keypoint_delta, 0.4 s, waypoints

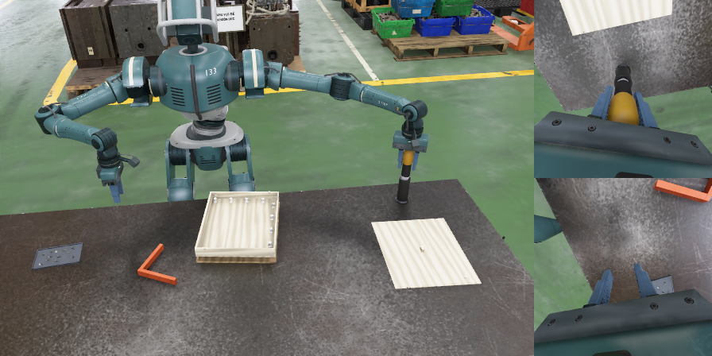R -530 881 1272, 0 100 0, 7 0 -100, 39. L 452 884 1396, 0 100 1, -93 -1 36, 36. Base. Camera 1035, -2 55 84, 100 4 0

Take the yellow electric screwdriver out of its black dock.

R496503496504500492496500507 L501461501533500487466500513
